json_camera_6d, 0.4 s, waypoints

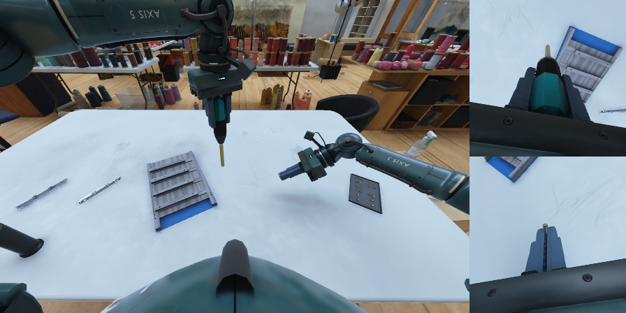R 168 66 539, -79 46 40, 13 -51 85, 2. L -40 -95 410, 0 74 67, -82 38 -42, 33. Base. Head 0 42. Camera 488, 0 -74 -67
{"right": {"position": [0.168, 0.066, 0.539], "rotation": [-0.599, -0.724, -0.343, 0.133, -0.512, 0.849], "gripper": 0.002}, "left": {"position": [-0.040, -0.095, 0.410], "rotation": [0.567, 0.549, -0.615, -0.824, 0.380, -0.420], "gripper": 0.033}, "base": [0.000, 0.000, 0.000], "head": [0.001, 0.732]}

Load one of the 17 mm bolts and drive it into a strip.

{"right": {"position": [0.023, 0.057, 0.542], "rotation": [-0.263, -0.756, -0.599, 0.009, -0.623, 0.782], "gripper": 0.000}, "left": {"position": [-0.040, -0.096, 0.409], "rotation": [0.566, 0.549, -0.615, -0.824, 0.380, -0.420], "gripper": 0.000}, "base": [0.000, 0.000, 0.000], "head": [0.002, 0.732]}
